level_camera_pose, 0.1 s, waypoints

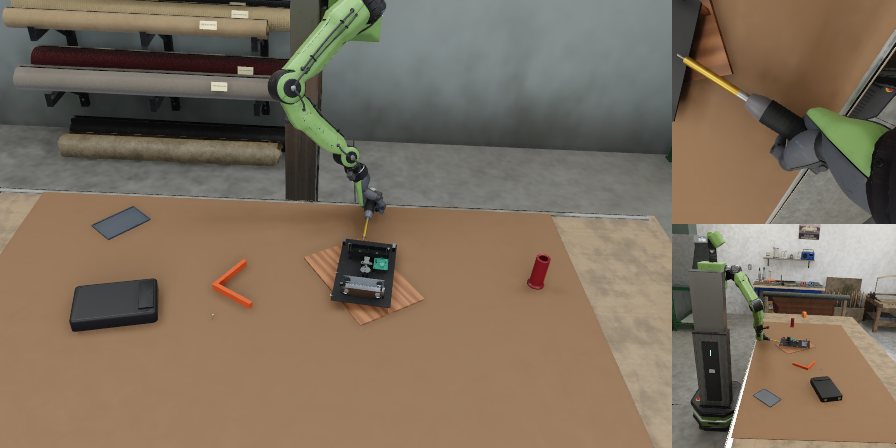R 222 1149 1629, 93 32 -19, -30 94 15, 0, tips 35 64 103, 20 38 68, 5 37 67, -9 34 61. Base. Camera 1953, 3 60 80, 100 -4 0
R555787657593532481470594515000t500500500i500500500m500500500r500500500 B500500500

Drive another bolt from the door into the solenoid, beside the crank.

R555787657593533482470594515000t499501500i500507489m501509491r499510493
